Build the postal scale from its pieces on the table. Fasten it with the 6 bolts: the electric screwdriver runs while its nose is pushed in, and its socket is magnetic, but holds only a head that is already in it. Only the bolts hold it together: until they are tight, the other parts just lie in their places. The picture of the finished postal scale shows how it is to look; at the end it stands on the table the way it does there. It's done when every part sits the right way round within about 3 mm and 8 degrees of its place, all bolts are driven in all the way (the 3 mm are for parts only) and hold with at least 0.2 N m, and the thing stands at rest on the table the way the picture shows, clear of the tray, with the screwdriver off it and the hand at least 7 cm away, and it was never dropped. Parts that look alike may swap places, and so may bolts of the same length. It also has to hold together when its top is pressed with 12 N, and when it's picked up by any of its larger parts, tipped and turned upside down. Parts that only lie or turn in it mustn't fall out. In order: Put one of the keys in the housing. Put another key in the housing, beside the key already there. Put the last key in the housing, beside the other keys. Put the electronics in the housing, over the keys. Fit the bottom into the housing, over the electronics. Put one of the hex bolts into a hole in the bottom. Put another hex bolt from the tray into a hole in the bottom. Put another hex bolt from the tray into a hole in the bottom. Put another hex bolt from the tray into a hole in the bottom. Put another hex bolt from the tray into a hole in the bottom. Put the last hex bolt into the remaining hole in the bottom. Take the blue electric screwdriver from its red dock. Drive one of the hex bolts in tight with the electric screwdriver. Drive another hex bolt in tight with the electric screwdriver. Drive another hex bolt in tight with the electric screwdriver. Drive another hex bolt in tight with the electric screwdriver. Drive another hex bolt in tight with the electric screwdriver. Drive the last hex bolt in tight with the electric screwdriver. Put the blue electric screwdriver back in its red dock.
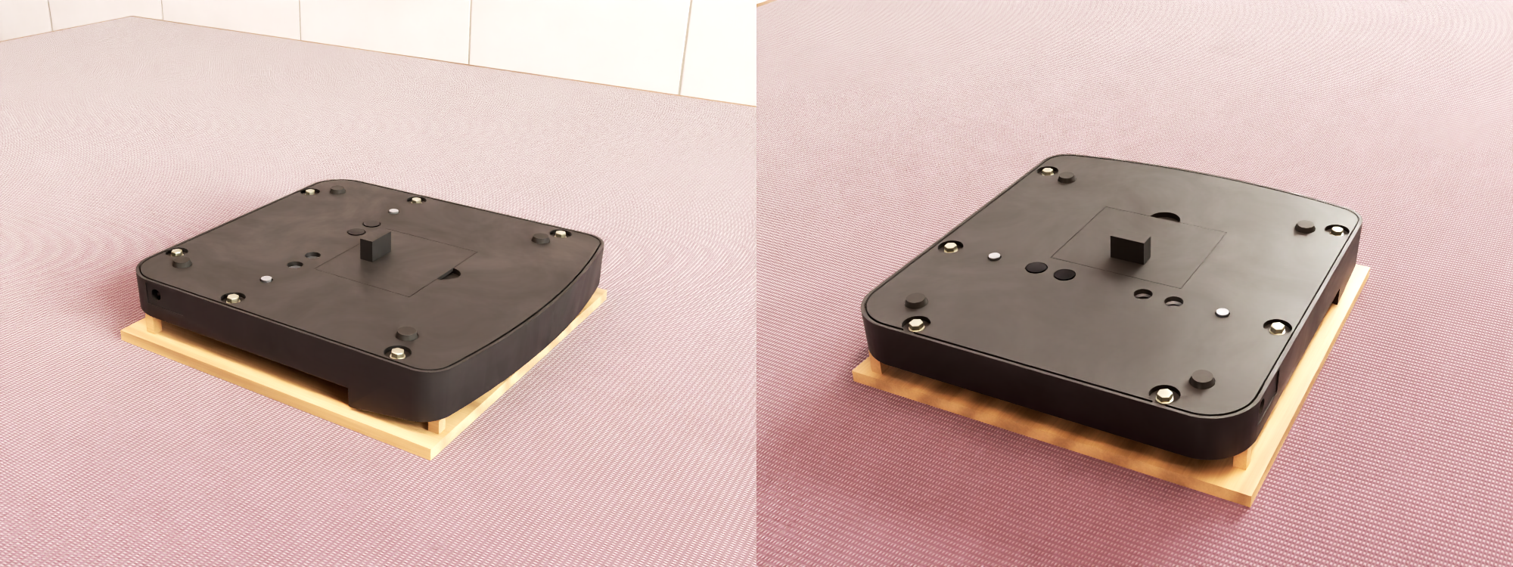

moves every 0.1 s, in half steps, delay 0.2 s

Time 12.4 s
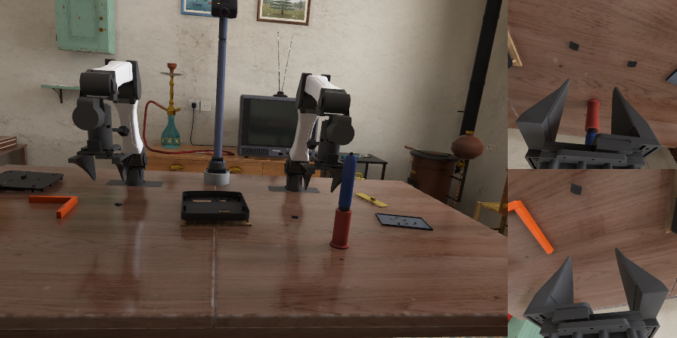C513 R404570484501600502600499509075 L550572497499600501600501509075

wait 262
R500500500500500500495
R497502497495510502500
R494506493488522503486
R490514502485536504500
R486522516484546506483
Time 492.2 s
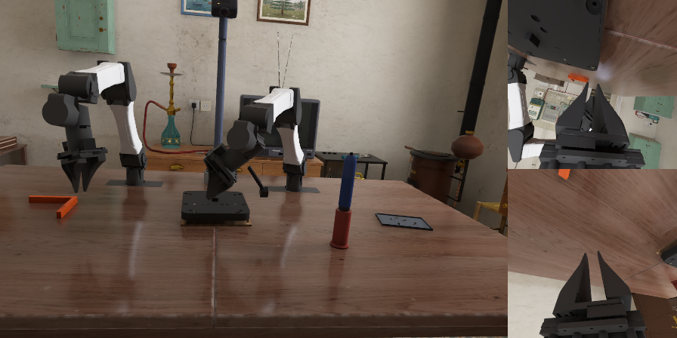C513 R394573464519597483564502577018 L478574475427569506511520403014

L640440514541424487503
L637440521542422490500
L634440529542422490497
L631440534543418493500
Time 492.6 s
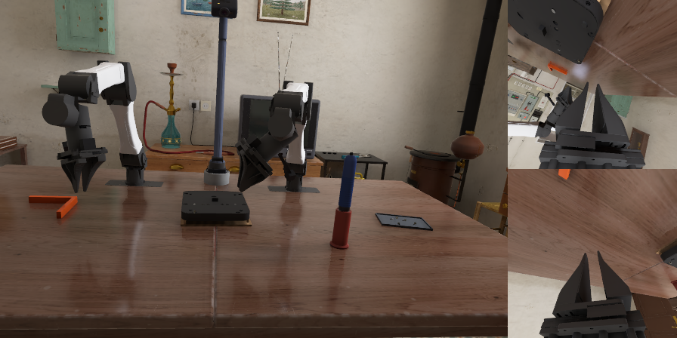C513 R394573464519597483564502577018 L501565473432573491547534419017

L631442540542416494500
L628442548543414497500
L624442555542414499500
L620444560541414501500
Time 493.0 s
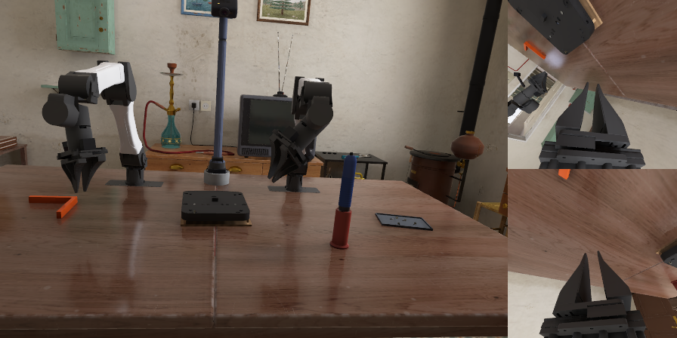C513 R394573464519597483564502577018 L518559474438576480571543444014

L615446566539412502503
L609450566539412502500
L603454563538412504497
L598466550537412505500
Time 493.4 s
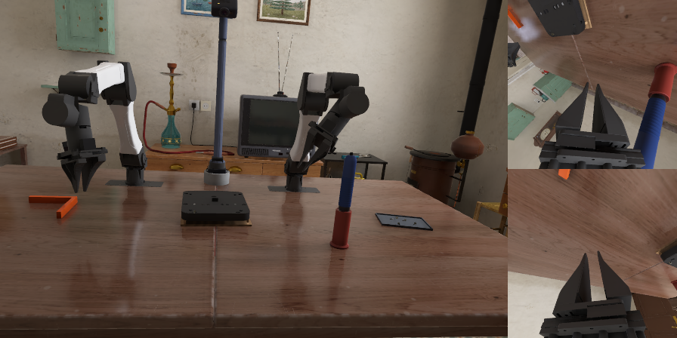C513 R394573464519597483564502577018 L537552480448580470585550484017

L597484538538412508500
L600510520542412510500
L605534505543414510500
L609548496545414511500
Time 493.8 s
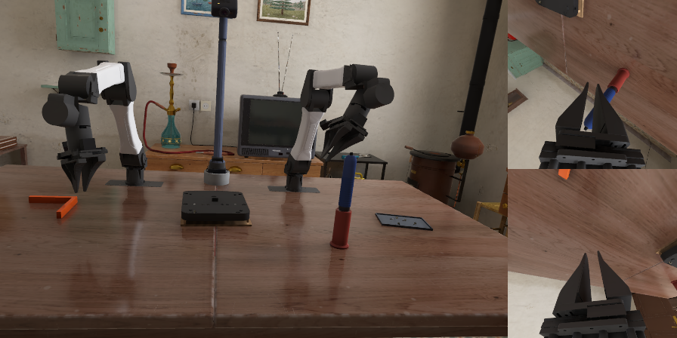C513 R394573464519597483564502577018 L552547486459583463582551525014

L614562489545414511503
L618568491545414511500
L619564498542414510497
L621560503539412511500
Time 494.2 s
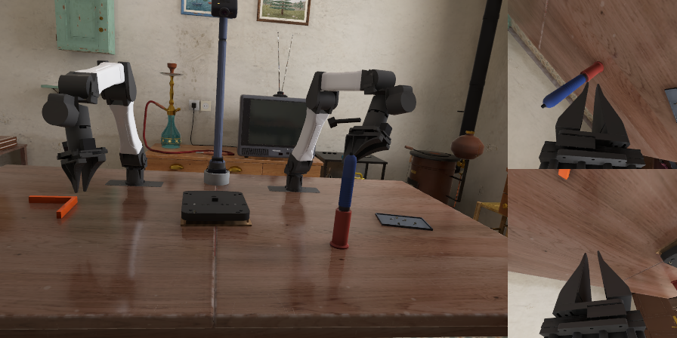C513 R394573464519597483564502577018 L570554485470589466558546567017

L621558508537412510500
L622562515537412510500
L624566522537412510500
L623570528537410510500
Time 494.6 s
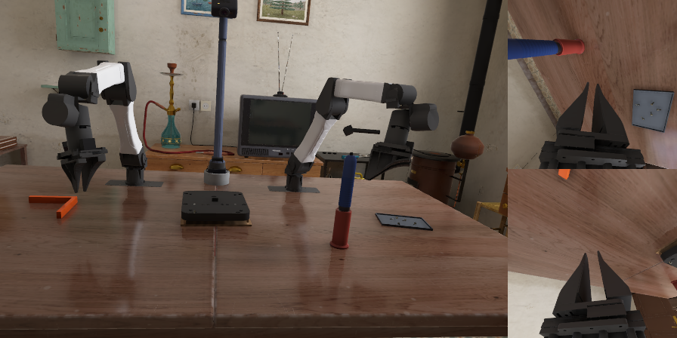C513 R394573464519597483564502577018 L584561486477592470529536588013

L623570535537410510500
L624572542535410509500
L625574549534412508500
L630578553530414507500
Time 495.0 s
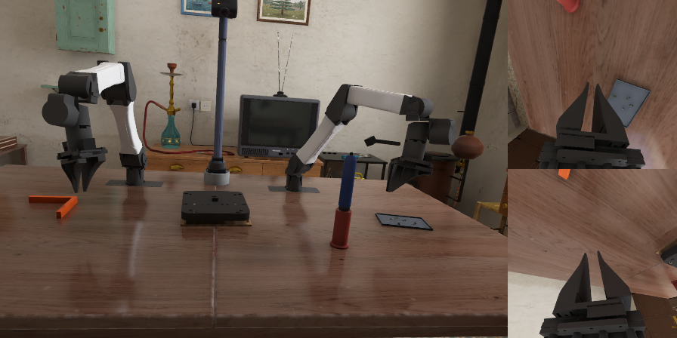C513 R394573464519597483564502577018 L602570490483596477490522597013

L630582553527418503500
L614590553523428503500
L592594549521442503500
L563588541516456503500
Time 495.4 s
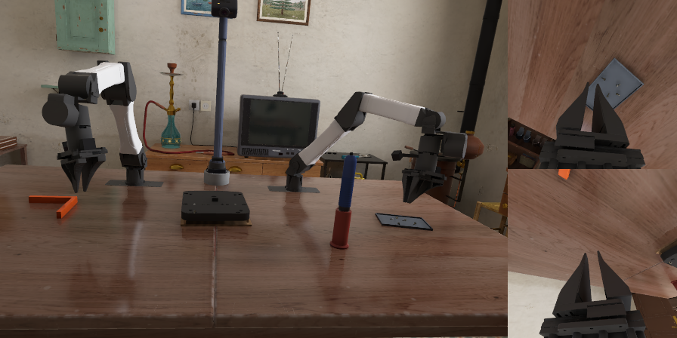C513 R394573464519597483564502577018 L619580497486598484453508588013

L536580531513470506500
L516570523512482507500
L504558515
L502544510507494505500
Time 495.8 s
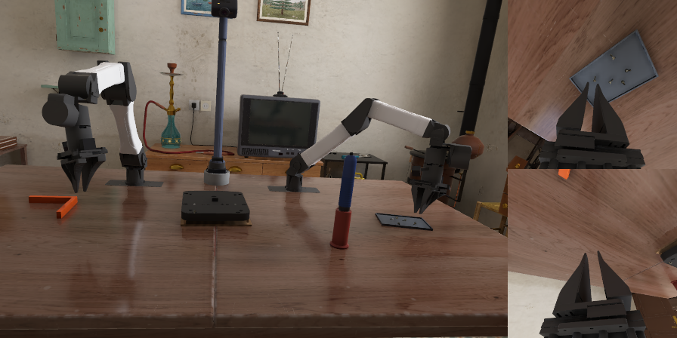C513 R394573464519597483564502577018 L628589503488599488436502577013

hold
hold
hold
hold
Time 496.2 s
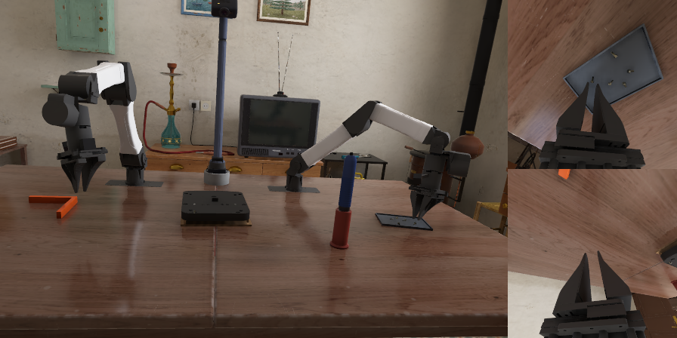C513 R394573464519597483564502577018 L628593504487599489434500575013

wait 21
L498522505505498502500
L492520503509504504500
L490520502512508503500
L491524500514506504500
L496524498513504501500
L497524497513504501500
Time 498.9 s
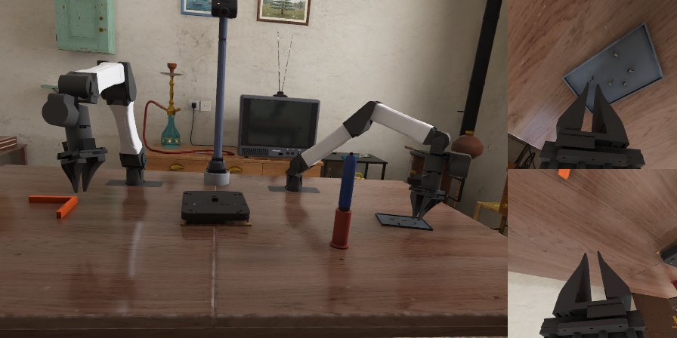C513 R394573464519597483564502577018 L628594504486599491435498576013

L496522498
L498522499510502502500
L497520501
L498520499508500501500
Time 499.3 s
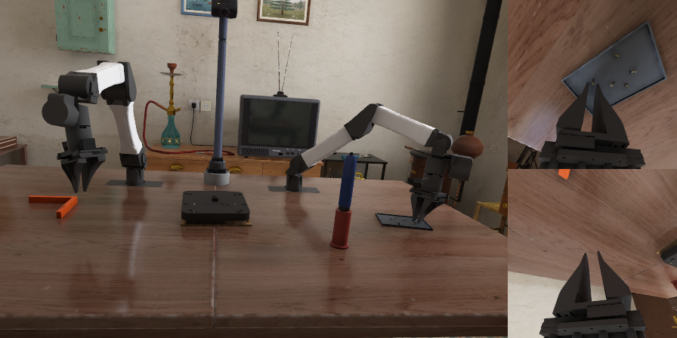C513 R394573464519597483564502577018 L628595504486599495436495577013

L496518498508500501500
hold
hold
hold
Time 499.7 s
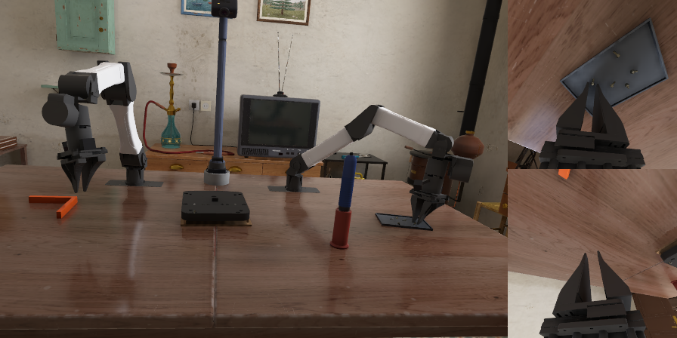C513 R394573464519597483564502577018 L628596504486599497436494577013

hold
L499514497
hold
hold
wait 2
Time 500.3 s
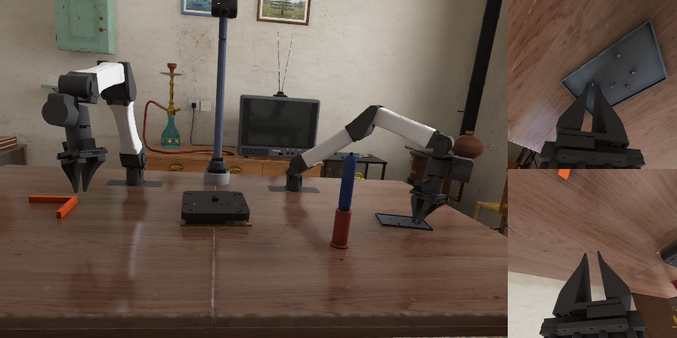C513 R394573464519597483564502577018 L628596504486599497436493577013

hold
hold
hold
hold
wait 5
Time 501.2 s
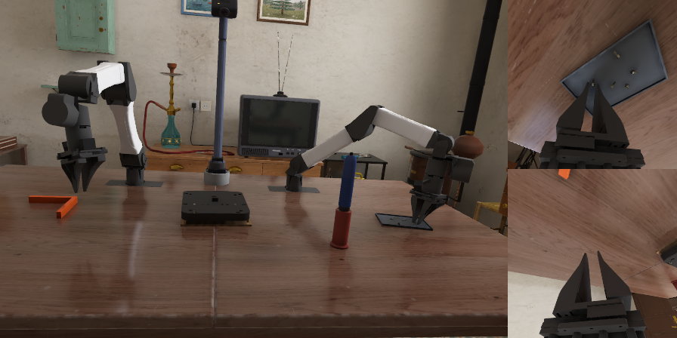C513 R394573464519597483564502577018 L628596504486599497436493577013

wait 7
L499504497500500500500
L501496498498500499497
L501492498
L501492498498500499497
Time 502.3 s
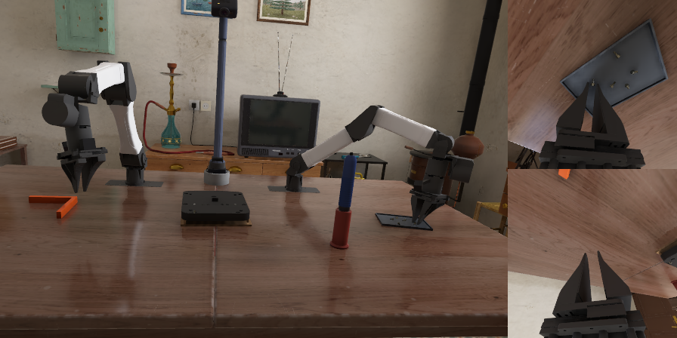C513 R394573464519597483564502577018 L628596504487599497436494577011

hold
L501492498498500499497
hold
hold
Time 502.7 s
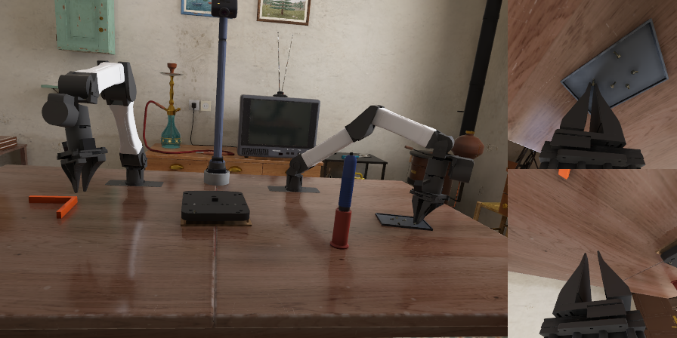C513 R394573464519597483564502577018 L628596504487599497436494577006

L499494497498500499508
hold
hold
hold
